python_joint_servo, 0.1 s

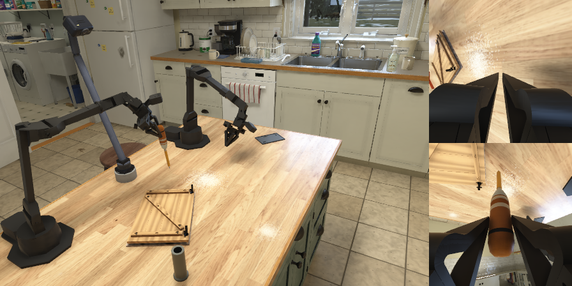R joints 75 10 74 -19 66 39, 249 9 280, 42 41 -81, -64 76 5, 31. L joints 4 6 113 35 74 -22, 376 338 109, -18 -54 -83, 16 81 -56, 5. Camera 1051 -849 784, -48 76 -44, 86 51 -5
right.servo_j([1.314, 0.175, 1.289, -0.335, 1.146, 0.685])
right.gripper.move(0.031)
left.servo_j([0.066, 0.102, 1.968, 0.603, 1.297, -0.382])
left.gripper.move(0.005)

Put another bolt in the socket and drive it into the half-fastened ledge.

right.servo_j([1.295, 0.100, 1.389, -0.251, 1.119, 0.507])
right.gripper.move(0.027)
left.servo_j([-0.021, 0.100, 1.966, 0.508, 1.285, -0.725])
